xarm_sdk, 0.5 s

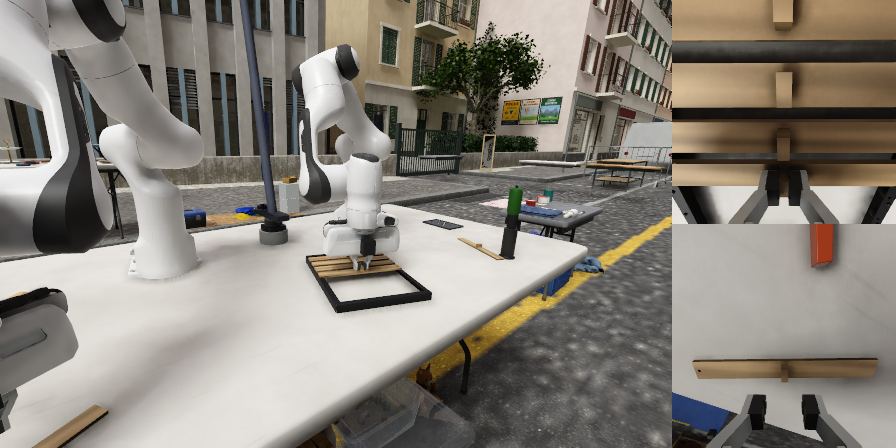R 585 -645 64, 0 0 -100, -47 88 0, 30. L 424 32 38, -1 0 -100, 37 93 0, 7. Camera 1008 -524 355, -76 61 -25, 62 78 2
right.set_servo_cartesian([584.7, -644.9, 64.2, -180.0, 0.2, -151.7])
right.set_gripper_position(316)
left.set_servo_cartesian([423.6, 31.6, 37.8, -179.8, -0.2, 158.5])
left.set_gripper_position(72)

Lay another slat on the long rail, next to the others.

right.set_servo_cartesian([590.6, -641.1, 29.8, -180.1, -0.1, -151.3])
left.set_servo_cartesian([423.6, 31.3, 36.9, -179.7, -0.3, 158.3])
left.set_gripper_position(0)
